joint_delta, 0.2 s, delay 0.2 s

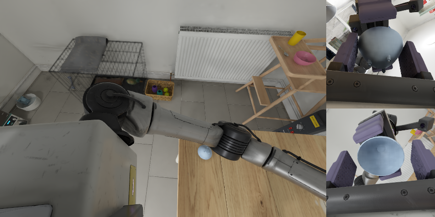R joints 15 44 -23 120 -5 7 108, 513 -194 246, 65 65 39, 66 -23 -72, 88. L joints 66 -7 -49 55 115 -87 54, 522 -183 251, -58 -77 -28, 31 -53 79, 66. Torso joints 493. Base. Camera 165 66 625, 4 49 -87, 100 -8 0

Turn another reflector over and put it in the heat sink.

R515495488496500492499500 L500500500501500500500495 B500500500
